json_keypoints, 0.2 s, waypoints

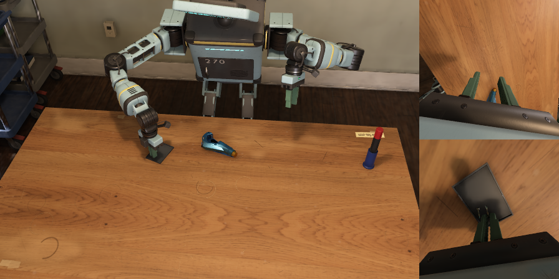R 564 -276 782, 0 0 -100, 62 78 0, 6. L 467 300 1032, 35 1 -94, 81 -50 30, 40. Base. Camera 1875 181 2157, -72 -11 -69, -12 99 -3
{"right": {"points": [564.3, -276.4, 901.9, 555.9, -286.6, 782.0, 572.2, -266.1, 781.9]}, "left": {"points": [425.1, 299.4, 1144.5, 491.7, 285.4, 1041.2, 442.6, 315.6, 1023.1]}, "base": [0.0, 0.0, 0.000]}

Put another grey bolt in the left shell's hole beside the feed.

{"right": {"points": [556.9, -271.9, 903.8, 549.1, -278.4, 783.8, 564.3, -265.2, 783.8]}, "left": {"points": [425.6, 299.3, 1144.2, 491.8, 285.5, 1040.5, 442.5, 315.7, 1022.7]}, "base": [0.0, 0.3, 0.000]}
